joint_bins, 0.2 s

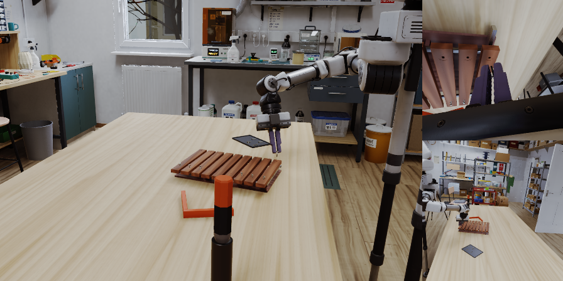R joints 93 92 -103 129 -69 74 108, 518 -86 78, -18 43 -88, -97 -21 10, 6. Torso joints 628. Base. Camera 547 1205 494, 14 -95 -29, -99 -15 1

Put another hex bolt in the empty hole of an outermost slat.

128 126 126 127 127 127 127 0 128 128 128 128
